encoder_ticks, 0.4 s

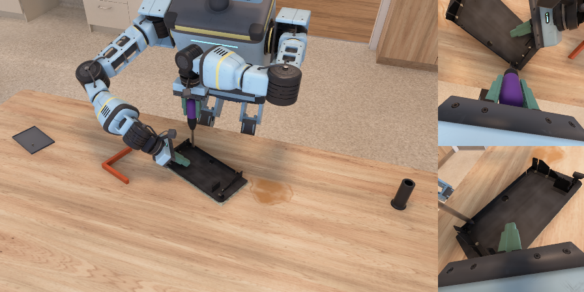R joints 94 30 -90 89 -64 60 -76, 438 -13 34, -36 63 -69, 87 50 0, 0. L joints 120 10 -89 116 -86 90 -73, 338 -23 178, -1 0 -100, 0 -100 0, 34. Torso joints 396. Base. Camera 1341 382 942, -73 -22 -65, -30 95 1
3123,2389,1025,3064,1316,2726,1180,0,3417,2161,1036,3373,1064,3069,1213,34,396,0,0,2048

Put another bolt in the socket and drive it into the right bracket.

3123,2389,1025,3064,1316,2726,1180,0,3415,2162,1035,3372,1062,3068,1211,25,396,0,0,2048
